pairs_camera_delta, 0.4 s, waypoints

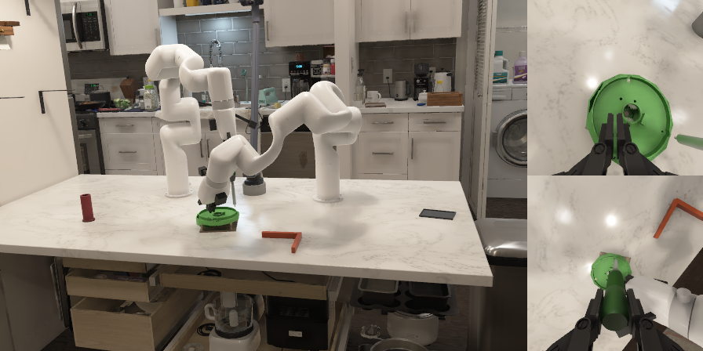R -119 -83 1769, 11 96 24, 19 22 -96, 30. L -180 104 1773, -20 61 77, 86 -26 44, 4. Camera 603, -5 -97 -24

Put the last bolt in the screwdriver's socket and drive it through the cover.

R: position x=+0 y=+7 z=+2 rotation rx=+0.0 ry=-0.4 rz=+0.0 grip=-10 | L: position x=+0 y=+2 z=+0 rotation rx=-0.1 ry=-0.2 rz=+0.0 grip=+3
